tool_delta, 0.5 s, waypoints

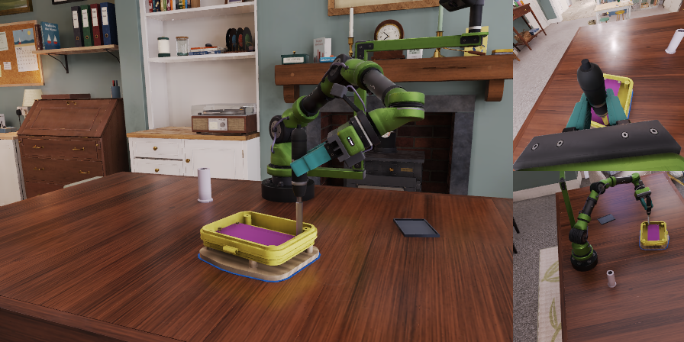R 80 150 775, -85 50 17, 20 0 98, 30. Camera 343, 0 20 98, 100 2 0

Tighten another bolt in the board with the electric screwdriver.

R495501503499499500470
